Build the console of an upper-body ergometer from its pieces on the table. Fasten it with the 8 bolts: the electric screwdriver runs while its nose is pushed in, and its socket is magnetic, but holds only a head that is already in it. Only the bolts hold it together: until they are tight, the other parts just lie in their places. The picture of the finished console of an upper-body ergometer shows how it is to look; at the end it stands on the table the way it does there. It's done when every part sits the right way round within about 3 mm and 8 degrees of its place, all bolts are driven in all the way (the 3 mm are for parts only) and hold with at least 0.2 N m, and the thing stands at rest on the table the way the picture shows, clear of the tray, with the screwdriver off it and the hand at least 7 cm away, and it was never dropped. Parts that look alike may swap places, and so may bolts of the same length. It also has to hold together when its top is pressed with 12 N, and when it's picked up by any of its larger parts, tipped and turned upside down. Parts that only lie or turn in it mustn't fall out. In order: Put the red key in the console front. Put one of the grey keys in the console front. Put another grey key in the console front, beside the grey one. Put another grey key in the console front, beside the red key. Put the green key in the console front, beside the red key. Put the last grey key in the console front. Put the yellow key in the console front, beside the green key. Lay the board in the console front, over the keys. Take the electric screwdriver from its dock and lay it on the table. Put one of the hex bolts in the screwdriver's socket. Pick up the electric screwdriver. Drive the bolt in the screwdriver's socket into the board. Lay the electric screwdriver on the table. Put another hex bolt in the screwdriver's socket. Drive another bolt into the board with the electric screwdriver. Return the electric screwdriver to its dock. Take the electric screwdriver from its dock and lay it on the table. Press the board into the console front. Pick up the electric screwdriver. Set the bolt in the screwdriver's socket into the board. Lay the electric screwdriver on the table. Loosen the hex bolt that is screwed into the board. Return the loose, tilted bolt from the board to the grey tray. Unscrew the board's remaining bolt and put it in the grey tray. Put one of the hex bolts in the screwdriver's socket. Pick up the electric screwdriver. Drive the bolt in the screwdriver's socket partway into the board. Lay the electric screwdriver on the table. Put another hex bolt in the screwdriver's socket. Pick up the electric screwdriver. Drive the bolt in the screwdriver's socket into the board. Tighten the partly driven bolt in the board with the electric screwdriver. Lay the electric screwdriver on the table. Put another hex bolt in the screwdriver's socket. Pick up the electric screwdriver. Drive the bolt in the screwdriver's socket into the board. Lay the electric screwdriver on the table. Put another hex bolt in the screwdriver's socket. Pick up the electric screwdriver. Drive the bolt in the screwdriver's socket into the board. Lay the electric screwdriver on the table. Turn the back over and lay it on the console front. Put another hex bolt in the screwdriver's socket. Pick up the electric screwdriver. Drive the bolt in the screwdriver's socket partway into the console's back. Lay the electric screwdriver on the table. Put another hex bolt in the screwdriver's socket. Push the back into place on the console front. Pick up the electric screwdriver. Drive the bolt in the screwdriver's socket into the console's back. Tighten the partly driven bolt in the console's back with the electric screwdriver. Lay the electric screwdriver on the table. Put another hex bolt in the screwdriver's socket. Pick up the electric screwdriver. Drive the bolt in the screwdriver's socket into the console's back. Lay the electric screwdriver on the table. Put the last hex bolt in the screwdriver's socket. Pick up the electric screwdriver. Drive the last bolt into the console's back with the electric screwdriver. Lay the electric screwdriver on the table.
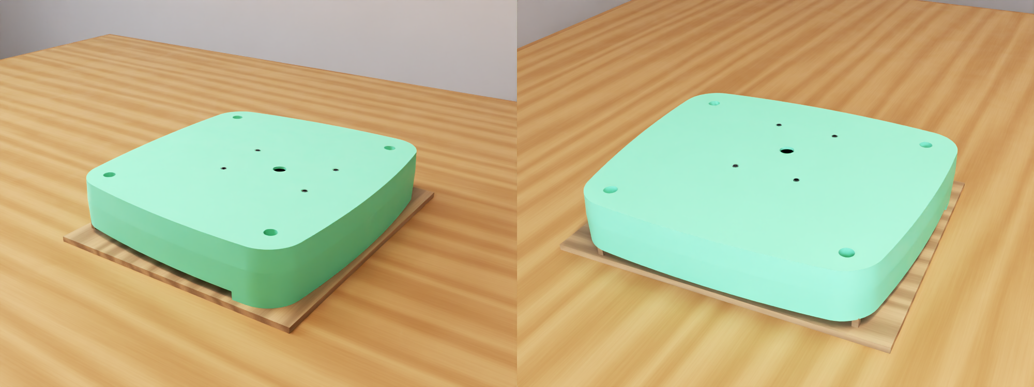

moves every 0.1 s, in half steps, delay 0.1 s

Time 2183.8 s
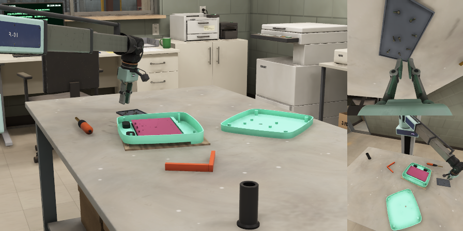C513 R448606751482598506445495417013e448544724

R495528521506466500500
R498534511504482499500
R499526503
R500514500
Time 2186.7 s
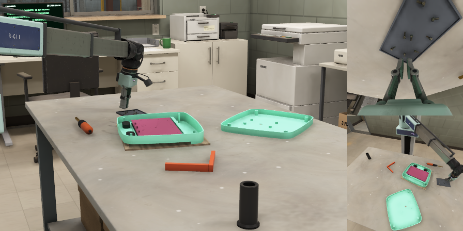C513 R447611755481598506462499407008e448549728

R499522498
R499524498500496500500
R499522498
hold
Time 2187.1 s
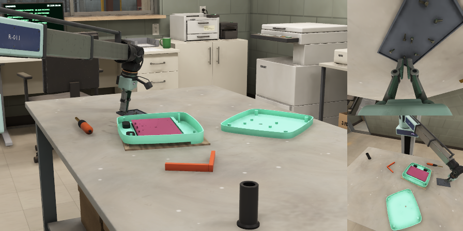C513 R447615755481598506464499407008e448552728

hold
hold
R500504500500500500495
hold
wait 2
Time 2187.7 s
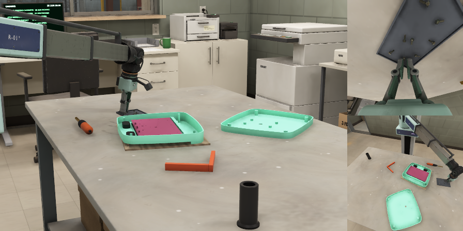C513 R447615755481598506464499407006e448553728

hold
hold
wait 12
R501494502
R500476500
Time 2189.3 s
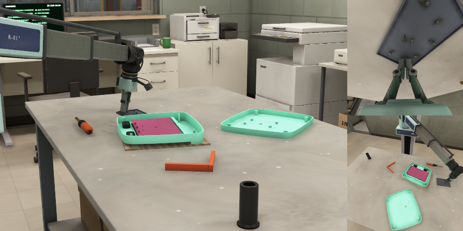C513 R447615754481598506464499407002e448553728

R489464494498504507500
R470460484497514514500
R447472469495526526500
R424484453495538536500
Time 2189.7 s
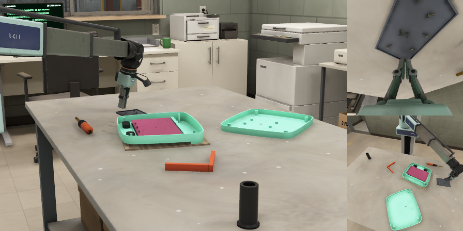C513 R444610753477597506460496408002e448549727

R407492442494544545500
R399496439494548550500
R398498441492550550500
R396498442490550551500
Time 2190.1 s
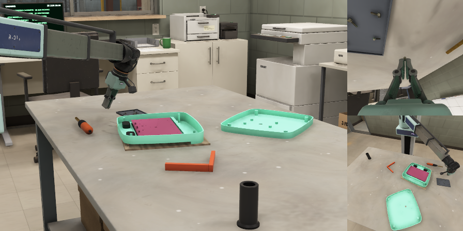C513 R428609743455588511441480422002e445551715

R396498442492550550500
R396500444492548550500
R409502449493542543500
R430512459494534534500
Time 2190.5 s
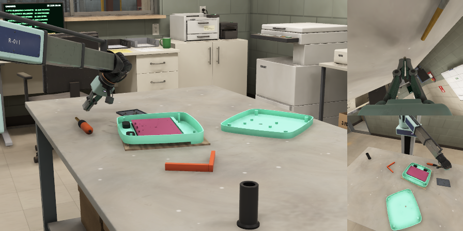C513 R410608733435573523430456443002e438557699

R455522468496522523500
R478530476
R494528485500504504500
hold
